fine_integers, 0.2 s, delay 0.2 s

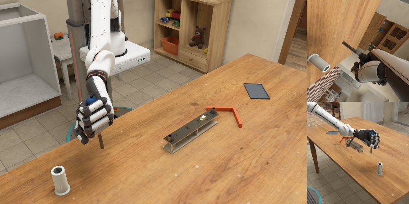R 673 -596 217, 13 -97 -23, 97 17 -18, 0, tips 49 92 145, 29 58 91, 8 55 94, -13 49 89, -29 47 86. Base. Camera 1249 -845 717, -59 59 -55, 70 72 1
67317,-59600,21695,11488,15867,-11293,0,4919,9153,14525,2914,5799,9074,784,5460,9410,-1342,4878,8864,-2935,4654,8560,0,0,0

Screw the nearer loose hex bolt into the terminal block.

70276,-50690,21113,10473,16475,-10636,0,4875,9257,14452,2983,6779,8644,766,6442,8290,-1519,5673,7360,-3017,5373,6576,1,3,1
